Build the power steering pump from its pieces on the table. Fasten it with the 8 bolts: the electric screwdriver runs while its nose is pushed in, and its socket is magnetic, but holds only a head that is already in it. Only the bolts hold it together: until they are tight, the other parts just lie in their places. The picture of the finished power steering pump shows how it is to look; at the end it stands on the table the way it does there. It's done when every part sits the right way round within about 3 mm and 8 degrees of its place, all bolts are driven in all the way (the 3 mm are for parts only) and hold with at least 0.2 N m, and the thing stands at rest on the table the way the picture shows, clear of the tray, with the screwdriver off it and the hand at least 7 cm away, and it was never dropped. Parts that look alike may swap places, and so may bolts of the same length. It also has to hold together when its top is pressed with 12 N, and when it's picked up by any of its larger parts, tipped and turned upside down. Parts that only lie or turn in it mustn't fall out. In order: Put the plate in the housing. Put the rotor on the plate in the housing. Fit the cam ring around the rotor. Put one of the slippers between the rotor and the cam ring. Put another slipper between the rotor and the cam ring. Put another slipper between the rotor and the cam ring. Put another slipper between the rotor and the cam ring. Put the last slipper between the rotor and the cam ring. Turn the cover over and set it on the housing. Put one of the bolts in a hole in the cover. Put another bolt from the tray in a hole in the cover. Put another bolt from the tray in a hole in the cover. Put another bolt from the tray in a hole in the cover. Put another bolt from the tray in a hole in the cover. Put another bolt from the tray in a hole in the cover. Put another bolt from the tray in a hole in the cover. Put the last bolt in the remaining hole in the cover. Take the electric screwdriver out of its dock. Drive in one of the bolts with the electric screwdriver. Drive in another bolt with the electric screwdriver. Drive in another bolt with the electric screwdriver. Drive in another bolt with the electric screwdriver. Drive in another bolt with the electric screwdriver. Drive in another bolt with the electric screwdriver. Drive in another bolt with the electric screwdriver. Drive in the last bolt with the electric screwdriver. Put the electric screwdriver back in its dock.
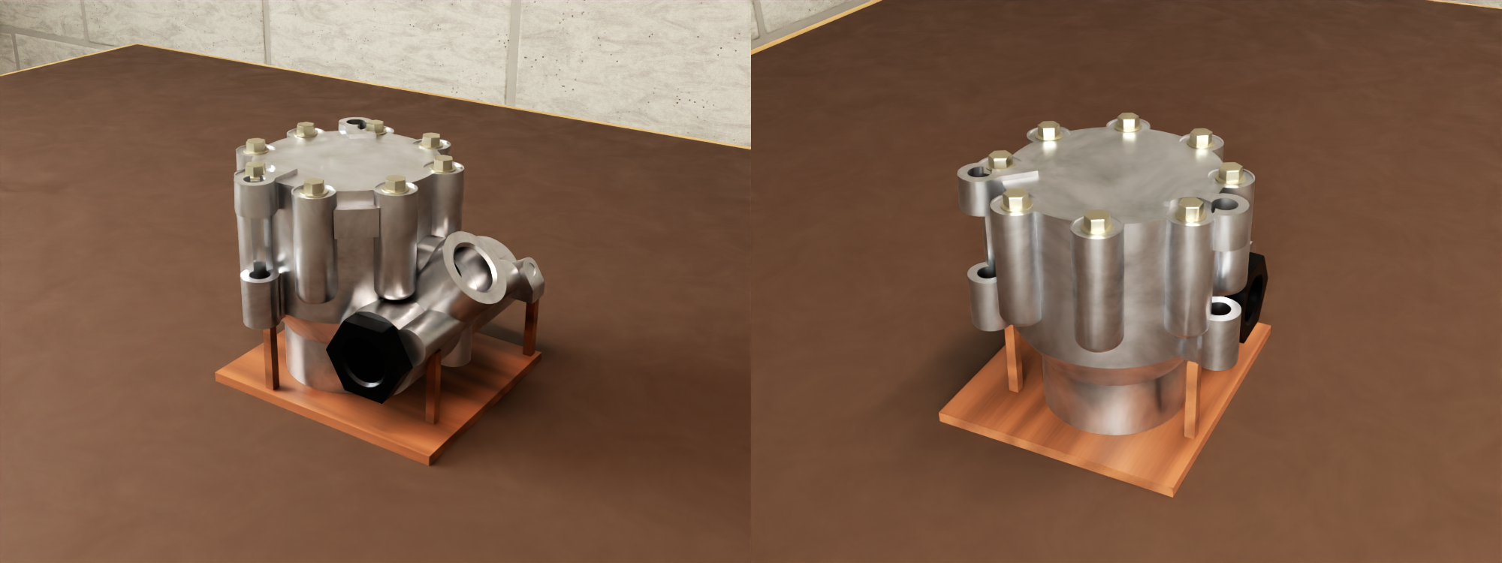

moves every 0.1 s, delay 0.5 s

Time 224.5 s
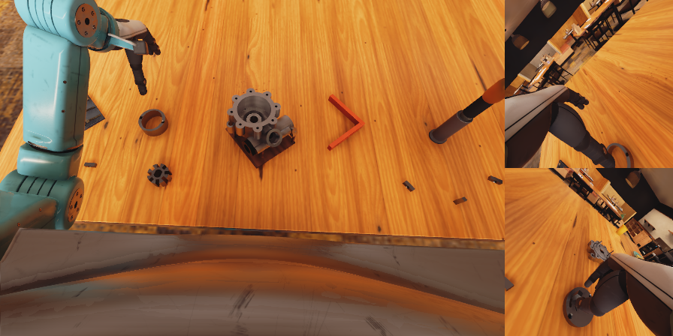C567 R691634304500600500544500590014t515527624i515567626m506544574e621576246 L443601355500600500495500400096t515512623i521394624m504394625e416594278 E503566

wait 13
R500502500
R499505499
R498508499
R498511498
R499510499
R500508500
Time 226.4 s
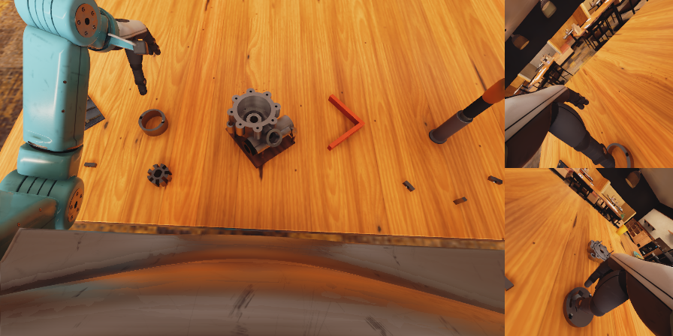C567 R690634304500600500544500590014t515527624i515567626m506544574e621576246 L443601355500600500495500400096t515512623i521394624m504394625e416594278 E503566

hold
hold
hold
Rt500506500i500494500
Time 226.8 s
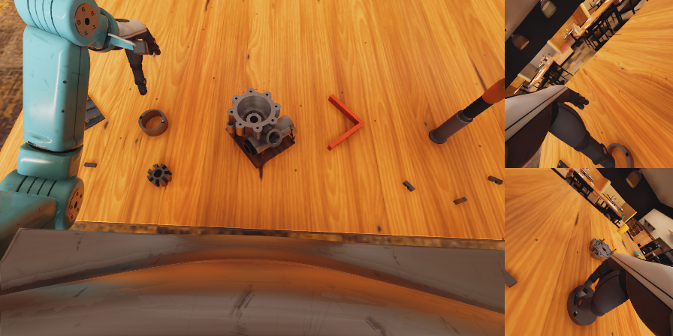C567 R690638303500600500544500590014t515527624i515567626m506544574e621577246 L443601355500600500495500400096t515512623i521394624m504394625e416594278 E503566

hold
Ri500494500
Rt500505500i501494500
Rt500504500i501494500
Rt500504500i501494500
